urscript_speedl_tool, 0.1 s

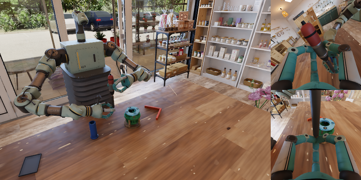R -141 576 846, 82 30 50, 33 47 -82, 0, tips 0 -8 133, 8 4 133, -5 3 131. L -134 408 842, -69 2 -72, -72 -1 69, 20, tips 0 29 147, 6 -11 139, -5 -11 139. Base. Camera 1460, 0 46 89, 100 1 0

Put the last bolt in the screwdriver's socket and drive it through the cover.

speedl(in_tool([0.000, 0.000, 0.000, 0.00, 0.00, 0.00]), a=5) # right
rq_move(255) # right
set_thumb([0.000, 0.011, -0.001]) # right
set_index([0.000, 0.000, 0.000]) # right
set_middle([0.000, 0.000, 0.000]) # right
speedl(in_tool([0.000, 0.000, 0.000, 0.00, 0.00, 0.00]), a=5) # left
rq_move(245) # left
set_thumb([0.000, 0.000, 0.000]) # left
set_index([0.009, 0.006, 0.007]) # left
set_middle([0.000, 0.000, 0.000]) # left
set_base([0.000, 0.000, 0.00])
